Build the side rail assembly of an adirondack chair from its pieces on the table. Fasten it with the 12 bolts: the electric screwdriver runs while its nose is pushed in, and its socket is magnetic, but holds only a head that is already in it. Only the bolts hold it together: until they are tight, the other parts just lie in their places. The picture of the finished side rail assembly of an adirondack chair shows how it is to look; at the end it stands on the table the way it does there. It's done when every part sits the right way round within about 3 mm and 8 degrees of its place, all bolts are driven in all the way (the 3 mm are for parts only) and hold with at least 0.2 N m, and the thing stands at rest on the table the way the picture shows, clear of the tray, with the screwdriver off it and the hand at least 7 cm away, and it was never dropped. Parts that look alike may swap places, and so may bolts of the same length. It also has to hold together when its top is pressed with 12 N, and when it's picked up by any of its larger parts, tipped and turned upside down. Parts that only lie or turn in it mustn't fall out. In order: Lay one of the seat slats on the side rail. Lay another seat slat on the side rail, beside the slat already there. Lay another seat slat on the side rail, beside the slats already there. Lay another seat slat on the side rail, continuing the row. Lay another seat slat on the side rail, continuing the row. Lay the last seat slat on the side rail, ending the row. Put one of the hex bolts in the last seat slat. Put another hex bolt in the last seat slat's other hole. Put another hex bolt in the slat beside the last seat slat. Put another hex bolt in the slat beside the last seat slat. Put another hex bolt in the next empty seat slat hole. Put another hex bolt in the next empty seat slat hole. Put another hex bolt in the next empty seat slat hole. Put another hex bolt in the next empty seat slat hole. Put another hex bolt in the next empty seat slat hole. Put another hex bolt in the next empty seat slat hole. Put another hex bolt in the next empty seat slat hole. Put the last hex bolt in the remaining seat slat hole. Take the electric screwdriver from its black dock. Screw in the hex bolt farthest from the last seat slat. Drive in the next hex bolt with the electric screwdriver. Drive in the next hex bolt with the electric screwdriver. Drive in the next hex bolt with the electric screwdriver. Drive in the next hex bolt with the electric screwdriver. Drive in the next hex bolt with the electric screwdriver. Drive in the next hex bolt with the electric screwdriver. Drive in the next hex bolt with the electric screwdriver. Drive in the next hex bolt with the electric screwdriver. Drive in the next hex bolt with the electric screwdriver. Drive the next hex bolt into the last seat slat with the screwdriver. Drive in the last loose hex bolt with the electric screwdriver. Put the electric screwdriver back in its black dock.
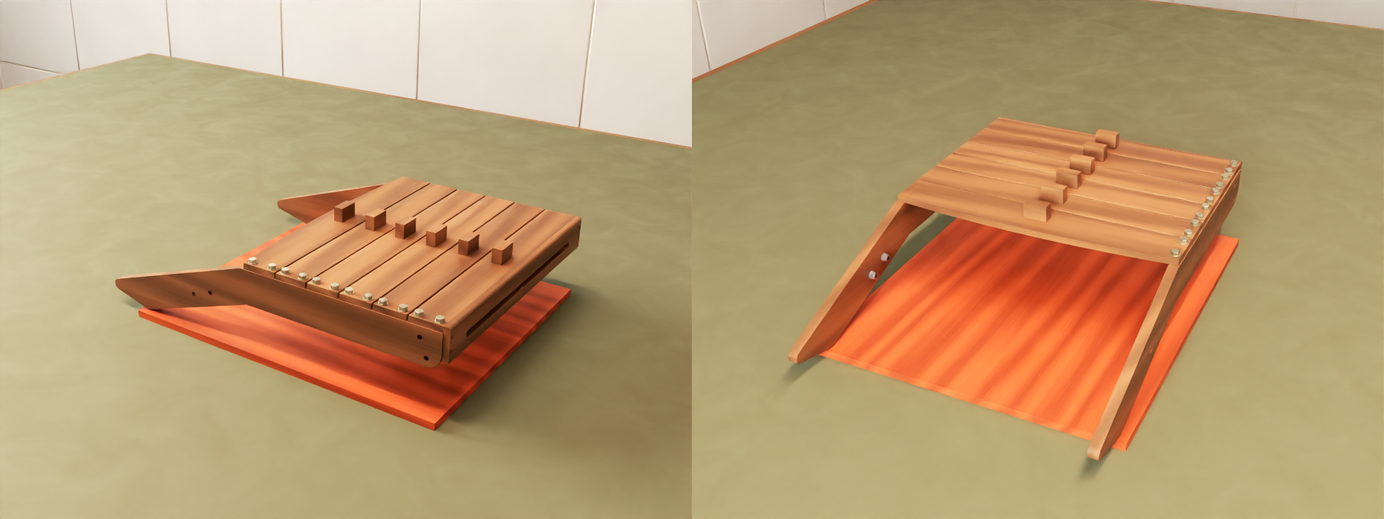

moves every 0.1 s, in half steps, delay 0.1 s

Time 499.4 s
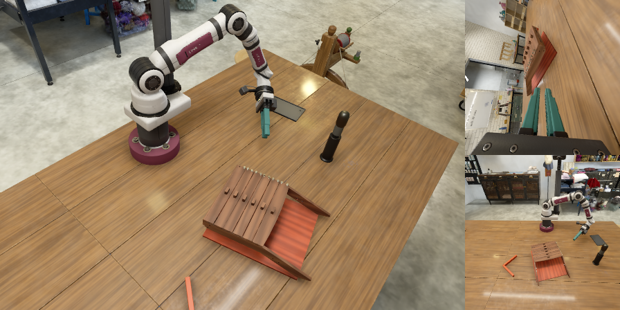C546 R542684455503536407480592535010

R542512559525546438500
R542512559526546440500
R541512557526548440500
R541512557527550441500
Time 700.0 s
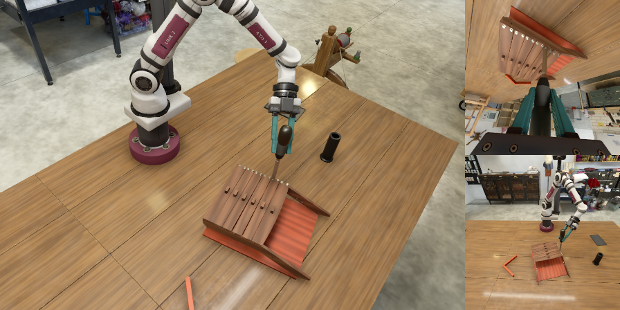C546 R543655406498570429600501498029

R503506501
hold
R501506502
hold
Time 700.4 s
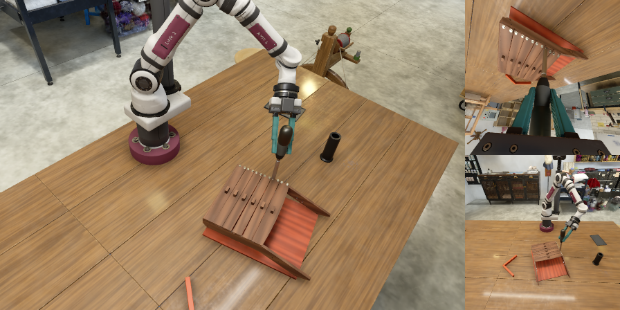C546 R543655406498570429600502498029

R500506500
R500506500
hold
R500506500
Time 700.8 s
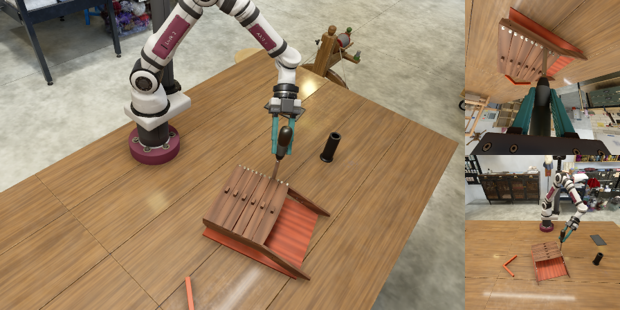C546 R543656407498570429600501498029

hold
hold
R498506501
hold
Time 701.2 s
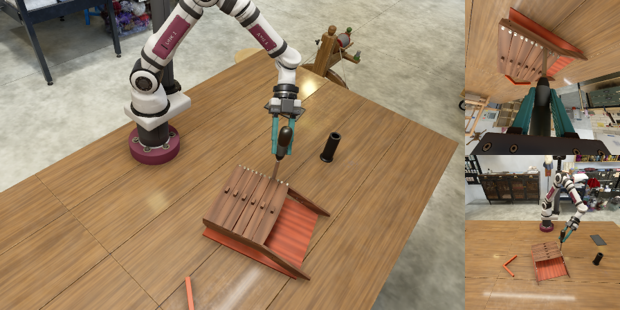C546 R543656407498570429600501498029

hold
R499506498
hold
hold
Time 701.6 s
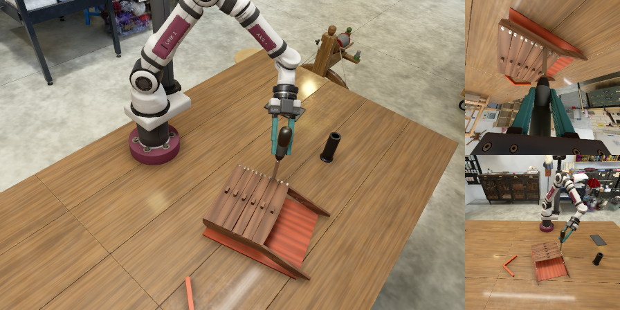C546 R543656407498570429600501498029

R500506500
hold
hold
R499506498
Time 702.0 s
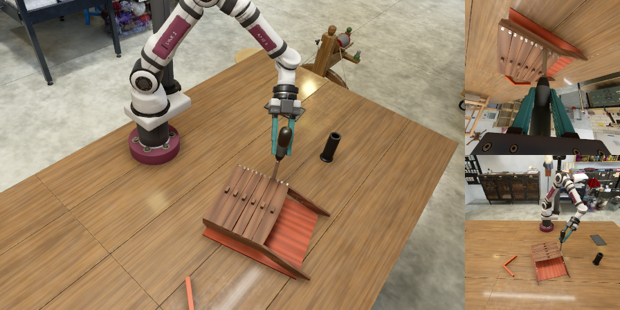C546 R543656407498570429600501498029

hold
hold
R500506500
hold
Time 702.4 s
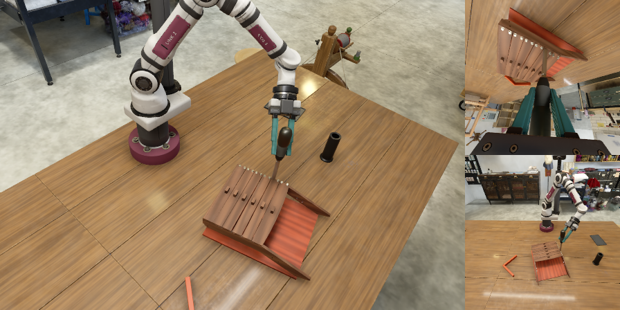C546 R543656406498570429600501498029

hold
hold
R499506498
hold
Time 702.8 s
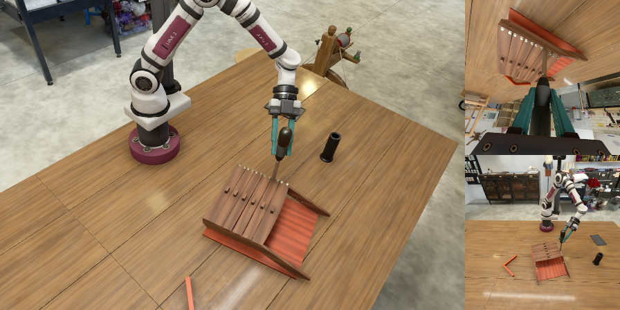C546 R543657407498570429600501498029

hold
R500506500
hold
hold
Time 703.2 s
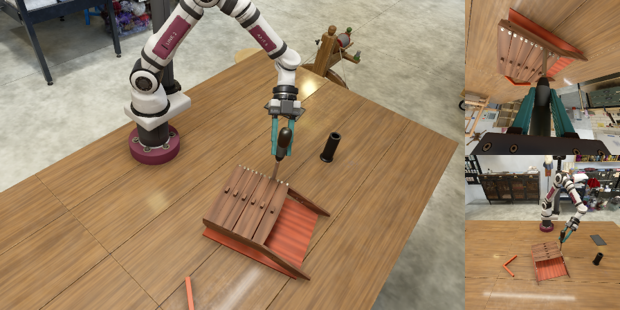C546 R543657407498570429600501498029

hold
R499506498
hold
R500506500
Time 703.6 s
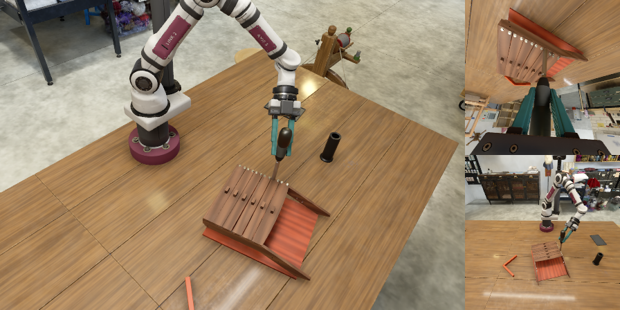C546 R543657406498570429600501498029

hold
hold
R497506499
hold
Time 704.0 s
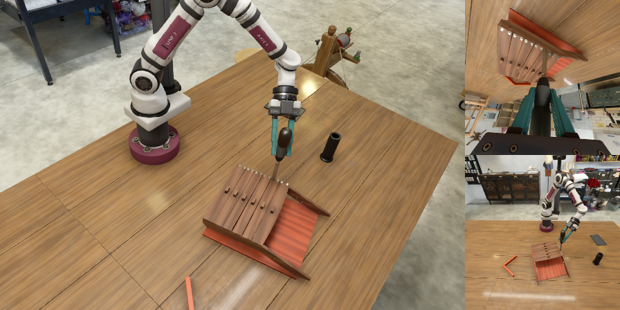C546 R543657407498570429600501498029

R499508498
hold
hold
hold
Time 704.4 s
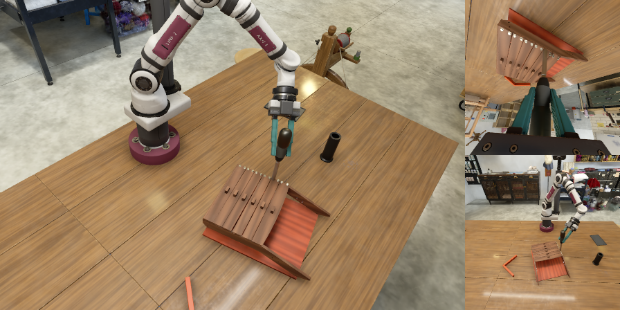C546 R543657406498570429600501499029

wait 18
R499502503
R500498504498500501500
R499498507496500500500
R500498512493500499500
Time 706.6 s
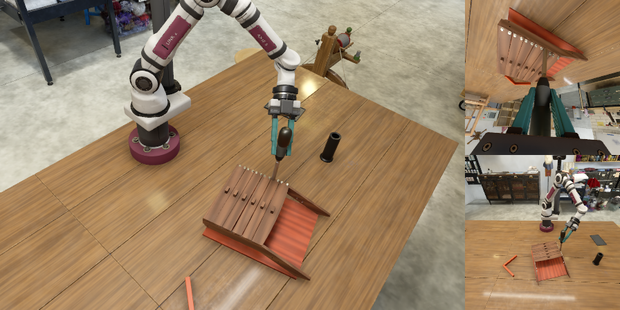C546 R543657407498569428600501498029

R499500514489502501500
R500502516487502501500
R499502519487500501500
R501502518485500502500
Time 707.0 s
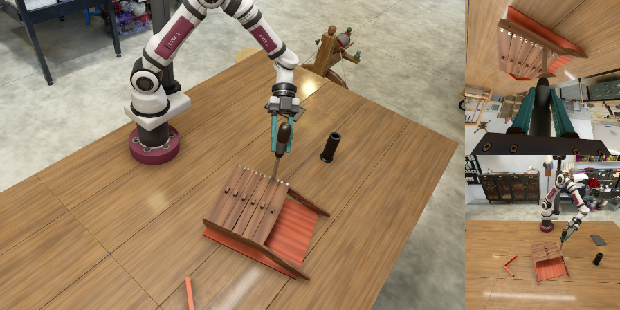C546 R543656410498562422600501498029

R501504518487500501500
R501504518486500499500
R499506519484500500500
R501506518484500500500
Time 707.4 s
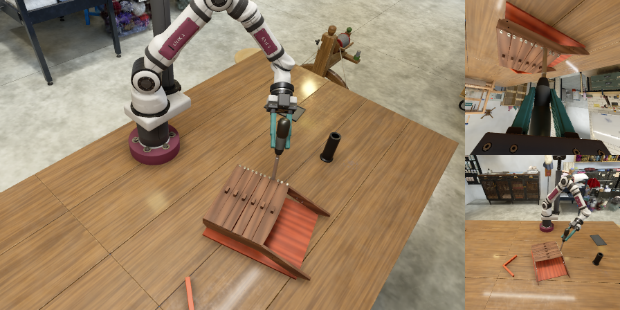C546 R543657414497551414600501498029

R500506516487500501500
R501504513488498500500
R500504512488500500500
R500502509491500500500
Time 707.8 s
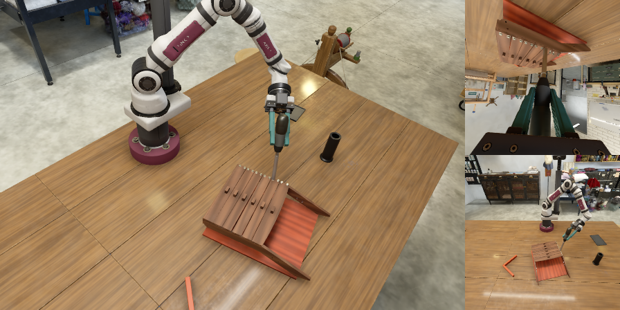C546 R543657417498539408600501498029

R500498504494500501500
R500492500
R500486496502500499500
R501482490506500499500
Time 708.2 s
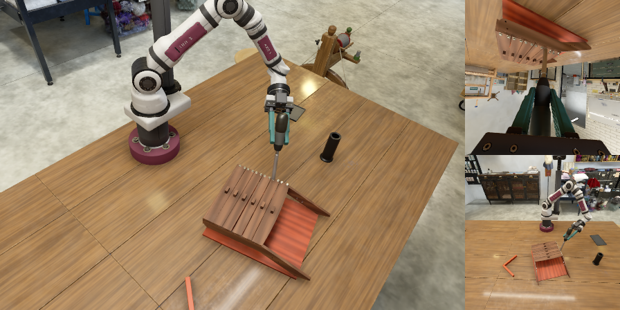C546 R544657419497535406600501498029

R504482482516500500500
R508484473525500500500
R510484457538500499500
R513482449546500499500
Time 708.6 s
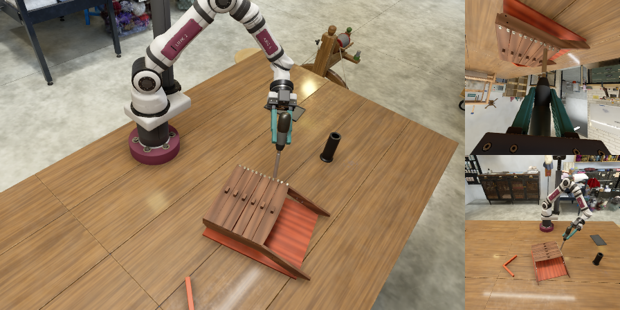C546 R544654415497545411600501498029

R510484457538500499500
R508488470527500499500
R506494485512498498500
R502498496503498498500
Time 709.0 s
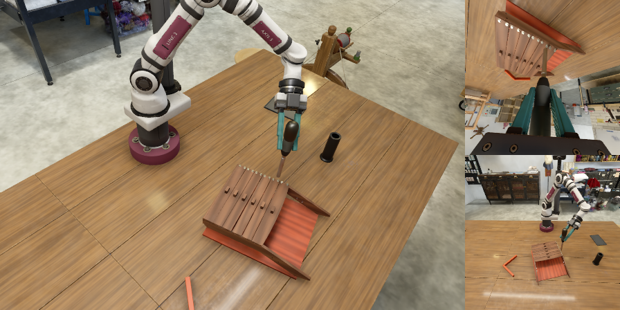C546 R546651405497569428600502497029

R500498500
hold
hold
hold
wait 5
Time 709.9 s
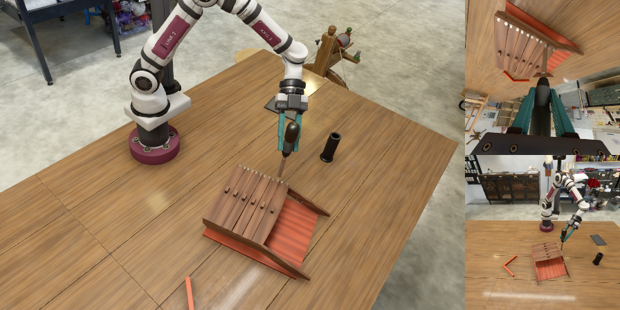C546 R547651405498570429600501498029

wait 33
R500500500
R500502500
R502506499
R502508499
R501510497
R499510498
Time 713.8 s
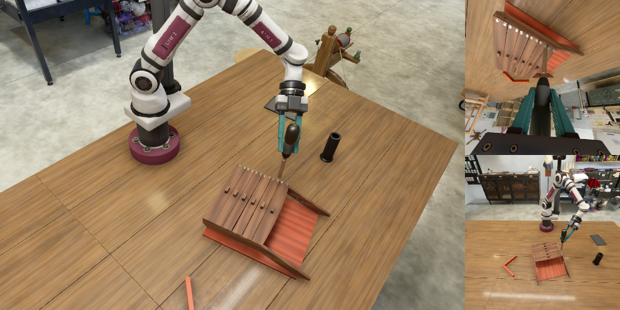C546 R547652405498570429600501498029

R500510500
R500508500
R500506500
R500504500
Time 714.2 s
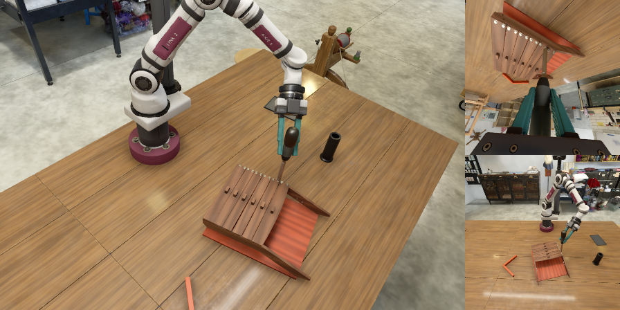C546 R547654404498570429600501498029

R501504502
hold
R500506500
R500504500
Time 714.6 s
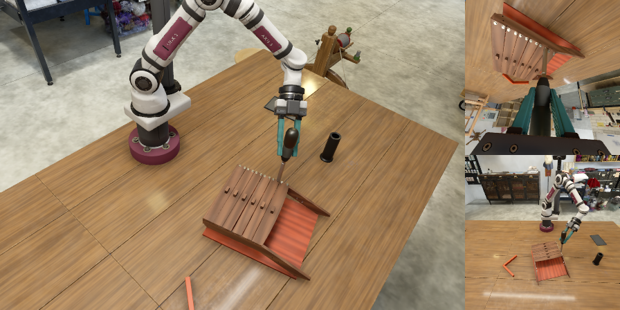C546 R547655405498570429600501498029

R500504500
R500506500
hold
hold
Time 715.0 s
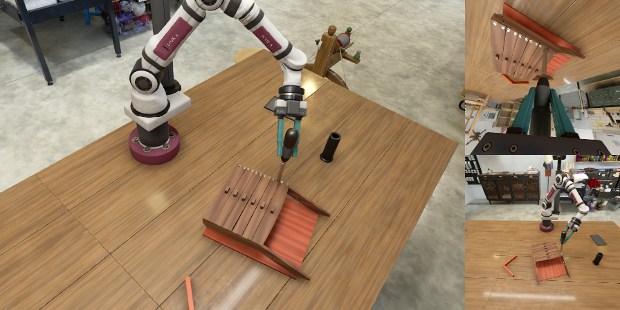C546 R547656405498570429600501498029

R500506500
hold
hold
R499506498
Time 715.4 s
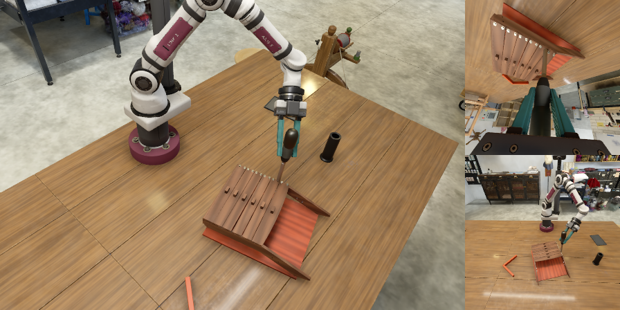C546 R547656405498570429600501498029

hold
R500506500
R500506500
hold
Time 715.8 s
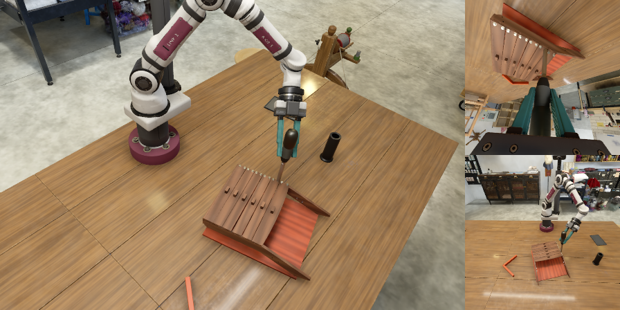C546 R547656405498570429600501498029

hold
R500506500
hold
R499506498
